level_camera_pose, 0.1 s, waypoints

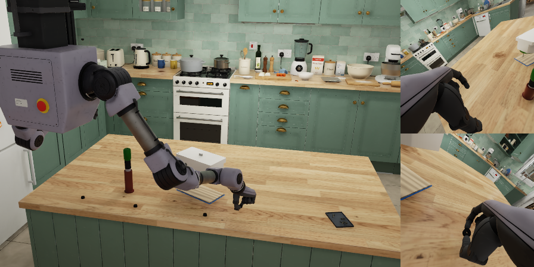R 189 845 1440, 0 100 4, 65 -3 76, 7, tips 15 30 108, 22 59 110, 5 44 68, -11 41 61, -27 38 55. L -555 571 1816, 12 98 -15, -60 -5 -80, 48, tips 15 -1 124, 24 -84 121, 5 -44 75, -11 -40 66, -27 -37 60. Base. Camera 901, 0 33 94, 100 -1 0
R547711610500600504565497576007t500500500i500500500m500500500r500500500l500500500 L361643704512598485440495420048t500500500i500500500m500500500r500500500l500500500 B500500500

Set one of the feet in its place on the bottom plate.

R538698615498599517561488578003t501503499i500498499r500500501l500500501 L373637703525592468439490421029t500485484i499512489m500500501
